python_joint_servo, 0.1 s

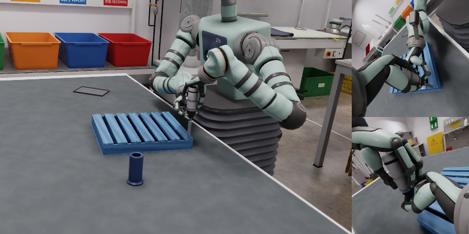R joints 53 -1 -63 97 16 -55 127, 372 286 124, -15 90 -41, 99 17 0, 11, tips 14 23 90, 16 56 92, 5 38 53. L joints 16 58 16 130 131 -111 9, 368 277 164, 1 -2 -100, -34 94 -2, 28, tips 14 -16 104, 20 -55 105, 6 -60 106. Torso joints 185. Base. Camera 1020 1330 567, -46 -82 -35, -88 46 9
right.servo_j([0.923, -0.020, -1.093, 1.690, 0.271, -0.968, 2.210])
right.gripper.move(0.011)
right.move_thumb(0.014, 0.023, 0.090)
right.move_index(0.016, 0.056, 0.092)
right.move_middle(0.005, 0.038, 0.053)
left.servo_j([0.283, 1.020, 0.274, 2.273, 2.284, -1.935, 0.156])
left.gripper.move(0.028)
left.move_thumb(0.014, -0.016, 0.104)
left.move_index(0.020, -0.055, 0.105)
left.move_middle(0.006, -0.060, 0.106)
torso.move(0.185)
base.move(0.000, 0.000, 0.000)

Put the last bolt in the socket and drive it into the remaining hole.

right.servo_j([0.924, -0.020, -1.093, 1.691, 0.271, -0.969, 2.210])
right.gripper.move(0.000)
right.move_thumb(0.015, 0.036, 0.085)
right.move_index(0.017, 0.042, 0.085)
left.servo_j([0.279, 1.018, 0.275, 2.273, 2.283, -1.936, 0.153])
left.gripper.move(0.036)
left.move_thumb(0.014, -0.012, 0.104)
left.move_index(0.020, -0.063, 0.105)
left.move_middle(0.006, -0.065, 0.105)
